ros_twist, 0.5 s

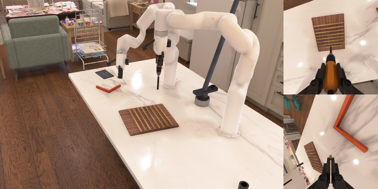R 427 -425 879, 32 58 -74, -45 -60 -67, 2. L 370 10 1146, 0 0 -100, -26 -96 -1, 27. Camera 1141 1253 1740, -41 -77 -49, -89 46 2

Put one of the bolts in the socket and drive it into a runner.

right_twist: {linear: {x: -0.013, y: 0.069, z: 0.005}, angular: {x: -0.04, y: -0.36, z: 0.39}}
right_gripper: {position: 0.000}
left_twist: {linear: {x: 0.000, y: 0.000, z: 0.000}, angular: {x: 0.00, y: 0.00, z: 0.00}}
left_gripper: {position: 0.001}
